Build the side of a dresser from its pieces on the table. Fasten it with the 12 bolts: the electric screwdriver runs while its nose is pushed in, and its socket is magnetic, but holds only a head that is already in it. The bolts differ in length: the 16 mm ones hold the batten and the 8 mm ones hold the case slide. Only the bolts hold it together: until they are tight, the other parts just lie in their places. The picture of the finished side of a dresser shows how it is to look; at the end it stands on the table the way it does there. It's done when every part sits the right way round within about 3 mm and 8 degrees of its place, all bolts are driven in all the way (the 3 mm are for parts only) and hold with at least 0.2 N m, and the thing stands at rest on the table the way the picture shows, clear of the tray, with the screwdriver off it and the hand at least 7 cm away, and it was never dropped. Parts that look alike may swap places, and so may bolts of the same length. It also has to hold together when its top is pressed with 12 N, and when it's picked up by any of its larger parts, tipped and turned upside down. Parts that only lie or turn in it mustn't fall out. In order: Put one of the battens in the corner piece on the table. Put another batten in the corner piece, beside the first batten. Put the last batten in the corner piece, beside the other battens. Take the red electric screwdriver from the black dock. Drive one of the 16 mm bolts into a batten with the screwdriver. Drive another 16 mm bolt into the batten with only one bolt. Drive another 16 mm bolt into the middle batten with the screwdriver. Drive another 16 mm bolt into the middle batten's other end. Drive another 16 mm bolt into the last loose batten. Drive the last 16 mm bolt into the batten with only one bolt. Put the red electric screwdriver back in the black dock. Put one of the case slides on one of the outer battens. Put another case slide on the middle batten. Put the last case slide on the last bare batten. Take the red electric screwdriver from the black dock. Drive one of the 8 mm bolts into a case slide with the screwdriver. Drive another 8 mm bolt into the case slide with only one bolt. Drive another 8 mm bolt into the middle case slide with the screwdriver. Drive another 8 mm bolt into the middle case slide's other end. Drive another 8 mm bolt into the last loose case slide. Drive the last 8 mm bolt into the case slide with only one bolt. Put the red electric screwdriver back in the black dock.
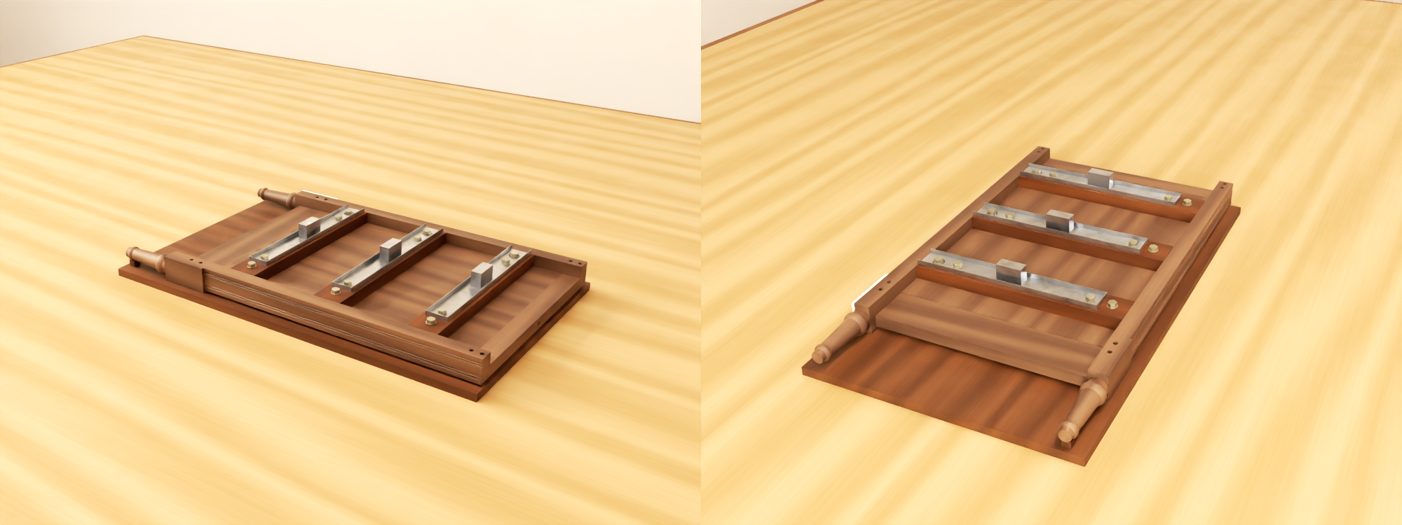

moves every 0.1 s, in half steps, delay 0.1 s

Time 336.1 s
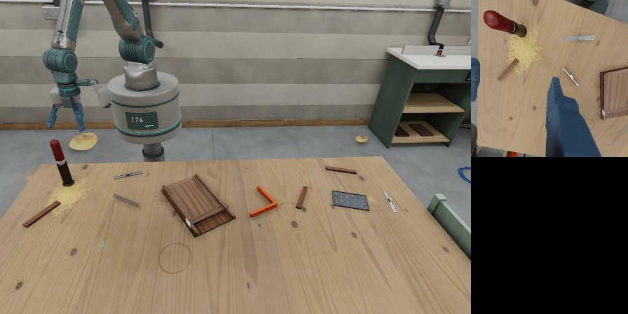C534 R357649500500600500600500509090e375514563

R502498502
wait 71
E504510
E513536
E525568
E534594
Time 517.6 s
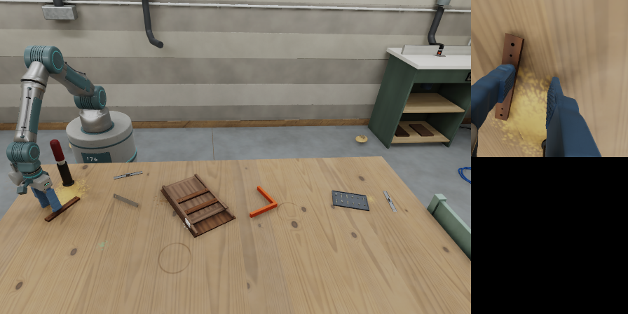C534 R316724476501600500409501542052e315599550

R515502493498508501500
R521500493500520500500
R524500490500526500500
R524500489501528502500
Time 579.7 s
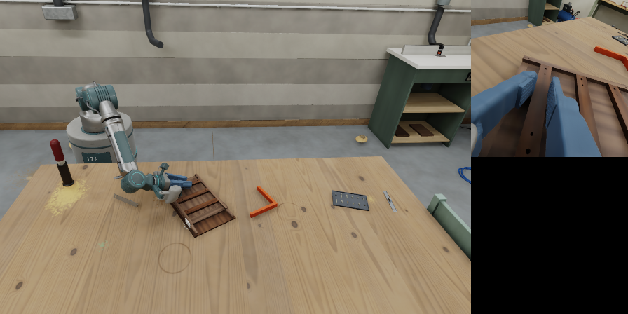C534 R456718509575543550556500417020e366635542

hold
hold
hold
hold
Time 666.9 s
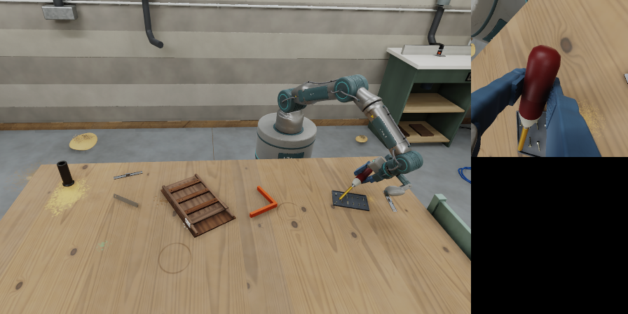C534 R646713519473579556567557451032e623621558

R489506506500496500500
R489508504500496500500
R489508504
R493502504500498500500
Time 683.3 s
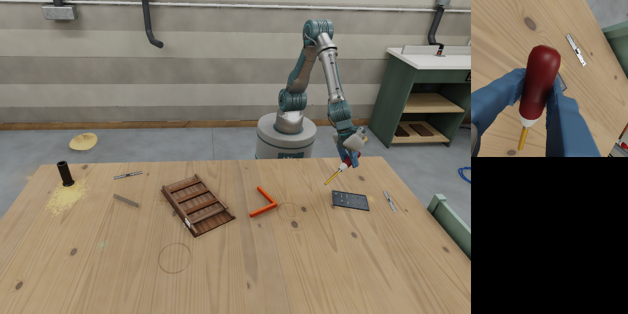C534 R628689513543589482538465415032e586575600

R417444460511540481500
R413450463508540481500
R411456465506538480500
R406460467507536480500
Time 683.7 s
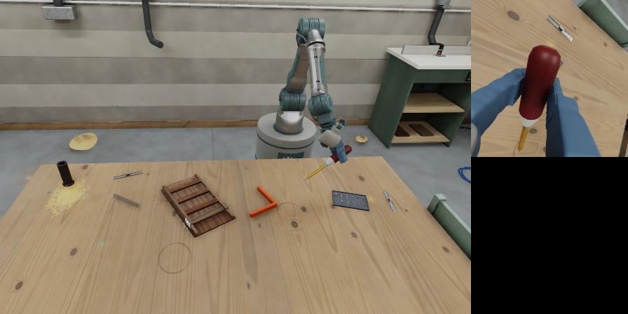C534 R612679506549584477511468406032e580574602

R404462471506534481500
R402466474503534481500
R400468475500534482500
R400472477501534481500
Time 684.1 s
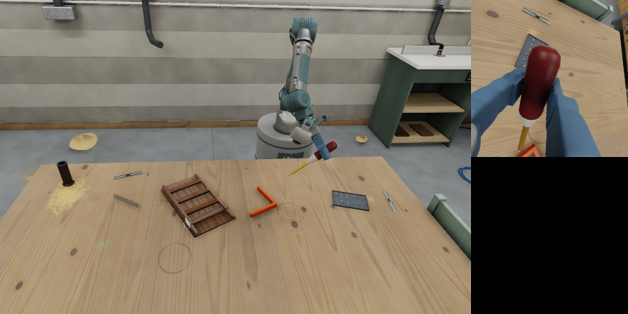C534 R589671498554577466479473406032e571575602

R399472478500534481500
R397476482499534481500
R395478485496532482500
R396478490496532484500
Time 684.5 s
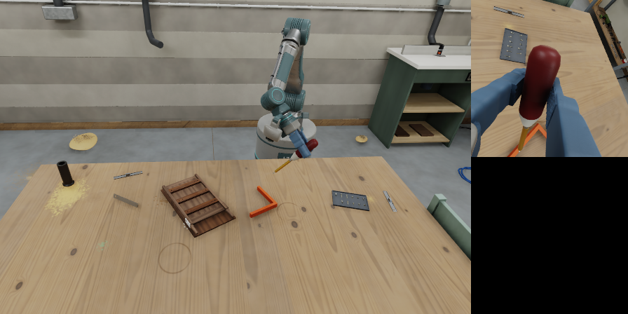C534 R568666494555568452453478415032e564576601

R396478493495532484500
R394480497493534483500
R395484501492532484500
R396484506491532484500
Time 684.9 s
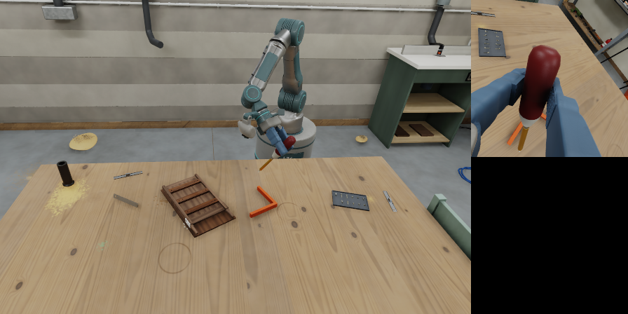C534 R548663492551560438434481427032e558577602

R398484510491532483500
R398488514490534484500
R394490517488534486500
R392490517487534487500
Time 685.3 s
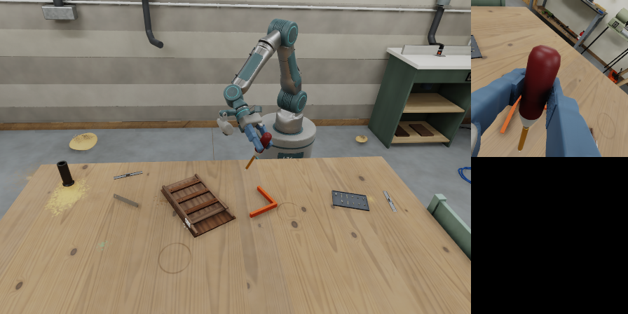C534 R522661494540548422415487449032e550578604

R394490519486534487500
R394494523486534488500
R397498528483536488500
R397502533483536488500
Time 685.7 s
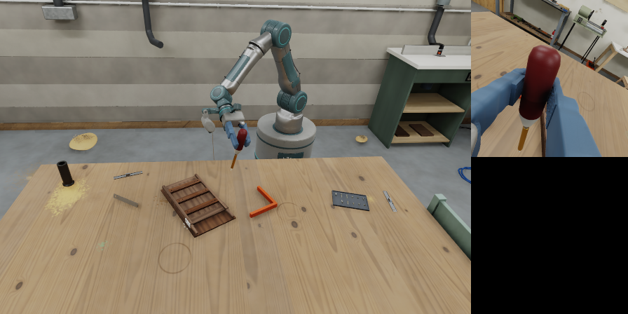C534 R499660498524536410405491472032e542581606

R395506539482536489500
R397508544482538490500
R403514545481538491500
R411518539484532495500
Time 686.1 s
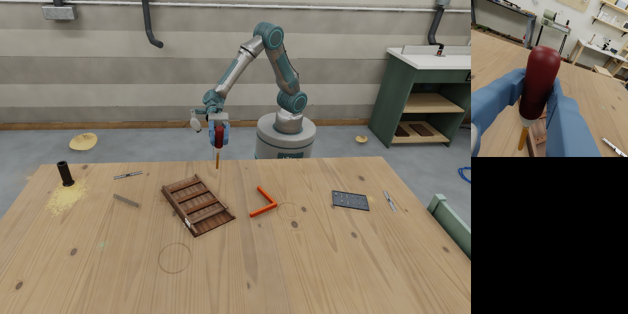C534 R477662506501523403400497499032e535584608

R418524531488524496500
R437530518494514498500
R459534509
R480530505
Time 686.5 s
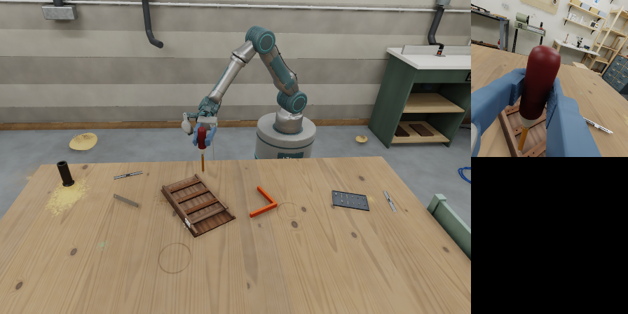C534 R462667511487516402401500513032e528588607

R492522503
R500510502
hold
R502496502500500498500
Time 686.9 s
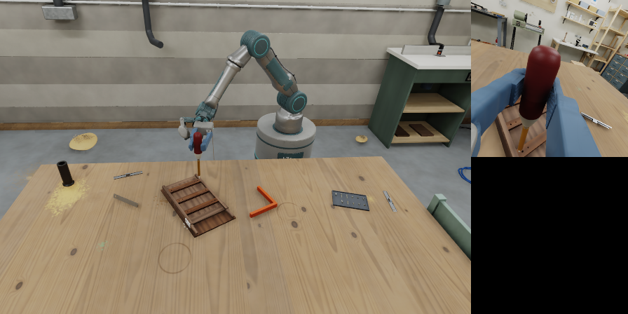C534 R459673512487516402401500513032e523592605

hold
hold
hold
hold
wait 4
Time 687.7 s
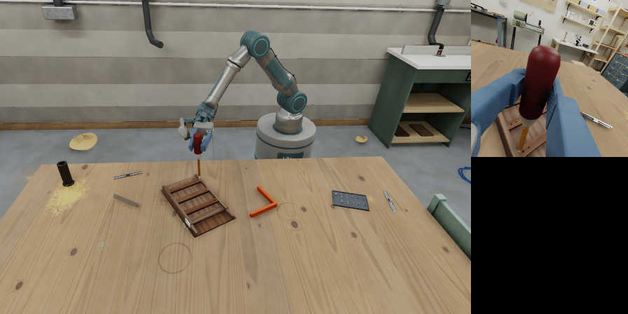C534 R459673511487516402401500513032e523592605

hold
hold
hold
hold
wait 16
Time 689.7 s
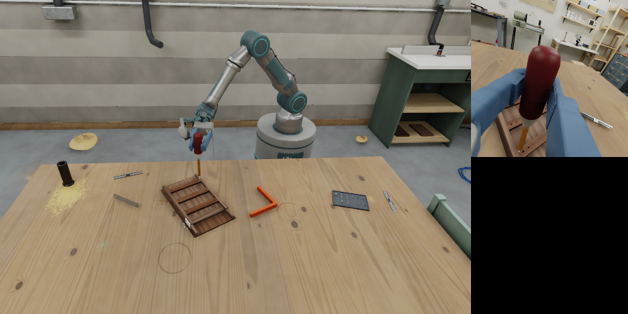C534 R459673511487516402401500513032e523592605

hold
hold
hold
hold
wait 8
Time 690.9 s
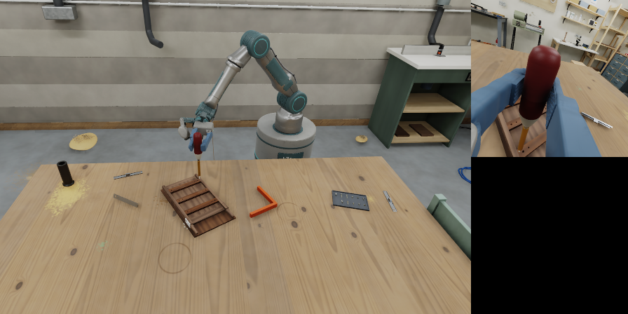C534 R459673511487516402401500513032e523592605

hold
hold
hold
hold
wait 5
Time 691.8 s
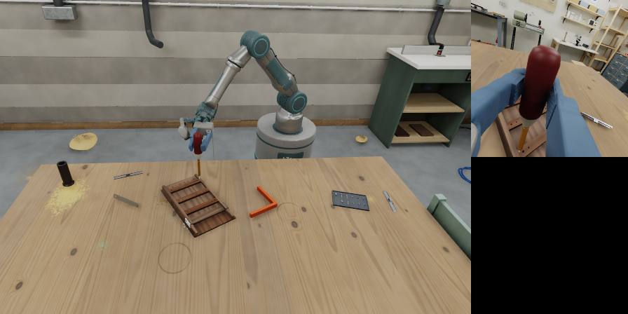C534 R459673511487516402401500513032e523592605

hold
hold
hold
hold
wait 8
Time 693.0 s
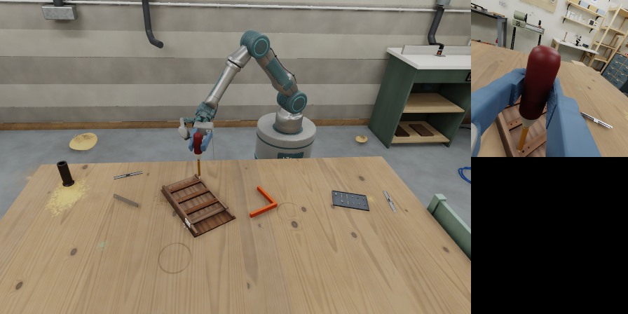C534 R459673511487516402401500513032e523592605

hold
hold
hold
hold
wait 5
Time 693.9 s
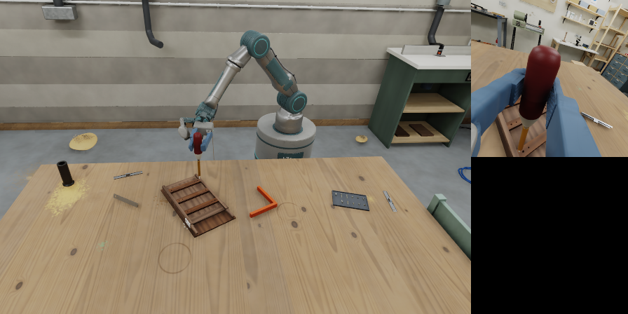C534 R459673511487516402401500513032e523592605

hold
hold
hold
hold
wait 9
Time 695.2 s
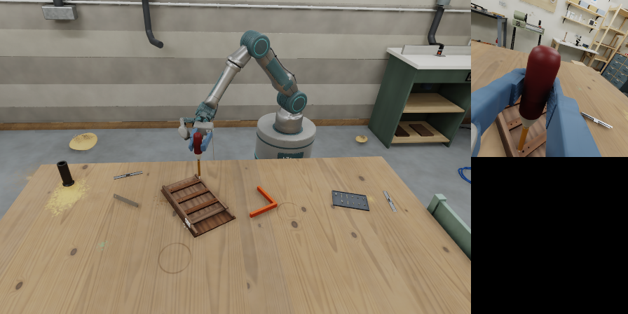C534 R459673511487516402401500513032e523592605

hold
hold
hold
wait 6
R498498500
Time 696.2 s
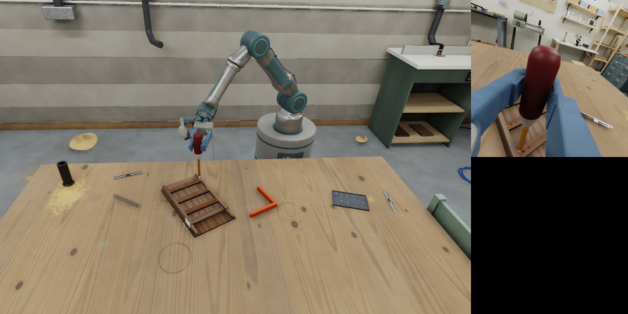C534 R459673511487516402401500513032e523592605

R490504497
R487506496
R492502499
hold
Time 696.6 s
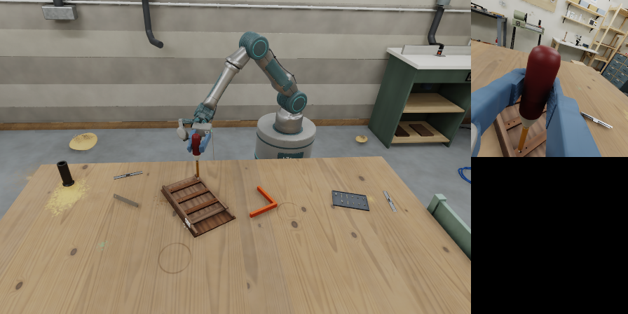C534 R457675510487516402401501513032e521593604

R503496504
hold
hold
hold
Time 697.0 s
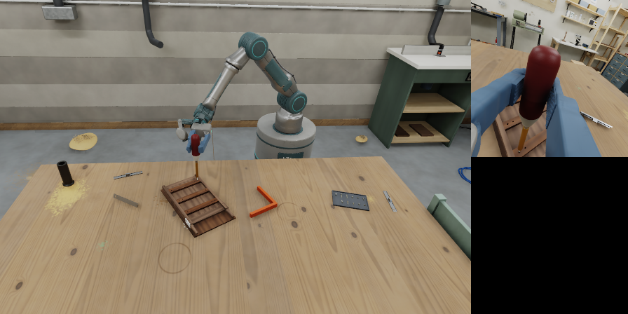C534 R457675511487516402401500514032e521593605

hold
hold
hold
hold
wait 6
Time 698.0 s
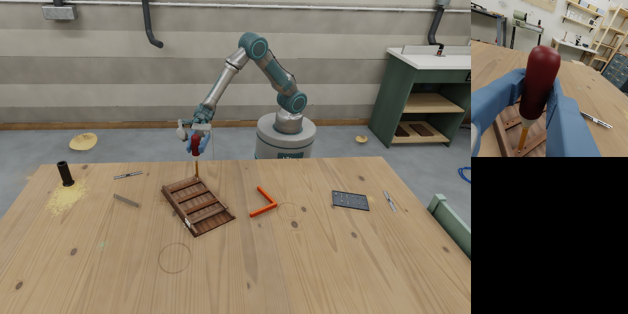C534 R457675511487516402401500513032e521593605

hold
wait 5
R500498502
R500500502
hold
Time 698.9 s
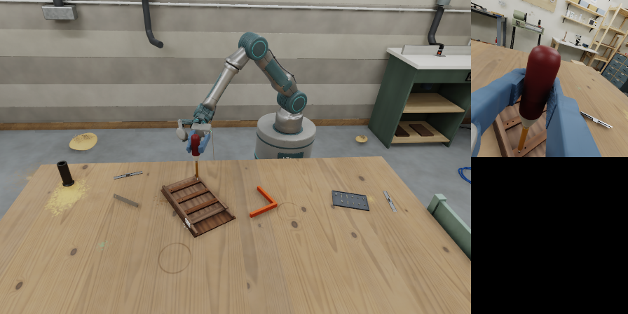C534 R457675511487516402401500513032e521594604

R502498502
R502498502
R502500502
R502500502
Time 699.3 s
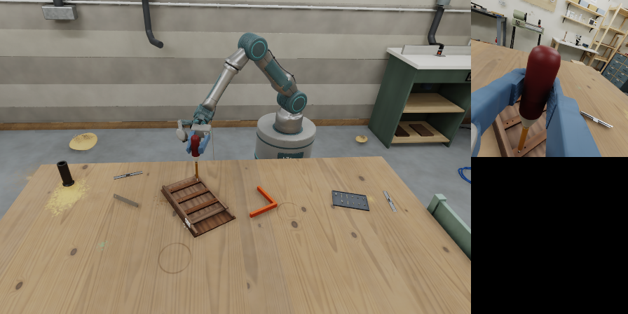C534 R457676510487516402401500514032e521594604

R503500504
R503500504
R502502502
R502502502
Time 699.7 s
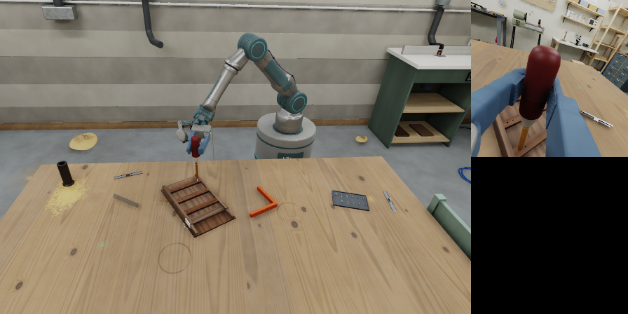C534 R457677511487516402401500514032e520595604

R502502502
R503500504
hold
hold
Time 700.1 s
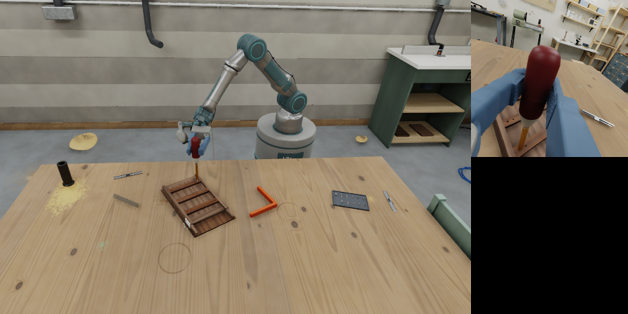C534 R457678511487516402401500513032e520595604

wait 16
R500498502
R500500502
R502504502
R502506502
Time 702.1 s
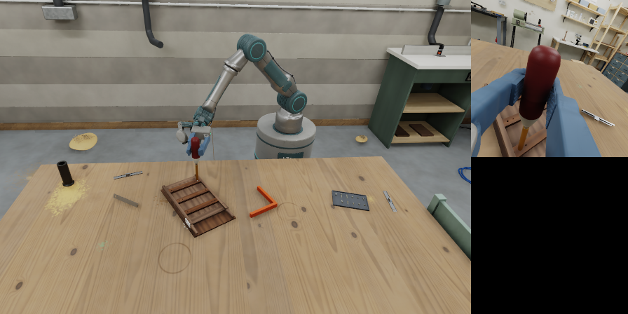C534 R457678511487516402401501513032e519595604

R502506502
R502504502
R502504502
R502504502
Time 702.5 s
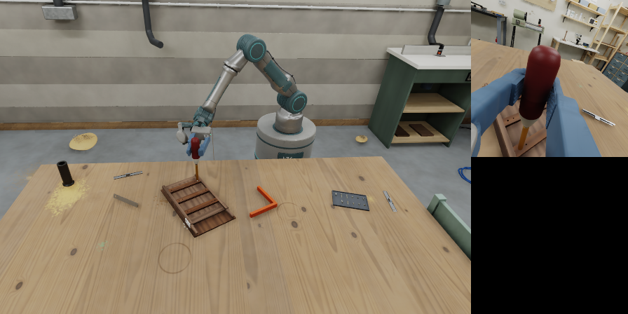C534 R457679511487516402401501513032e519596603

R502504502
hold
R502504502
hold
